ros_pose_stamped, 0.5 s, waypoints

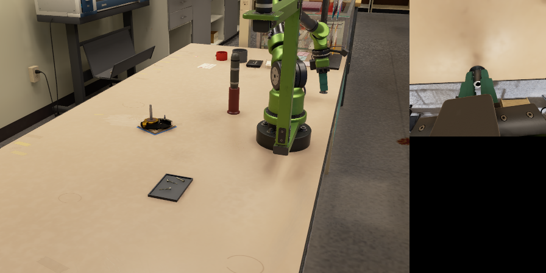R -79 -450 54, -18 -4 -98, 17 -99 0, 14. Camera -180 1260 576, 30 -86 -41, -94 -33 0
pose: {position: {x: -0.0791, y: -0.4497, z: 0.0539}, orientation: {x: 0.992, y: 0.084, z: -0.092, w: 0.010}}
gripper: {position: 0.0144}

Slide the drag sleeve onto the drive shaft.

pose: {position: {x: 0.0624, y: -0.4023, z: 0.1282}, orientation: {x: 0.975, y: 0.206, z: -0.082, w: 0.016}}
gripper: {position: 0.0089}
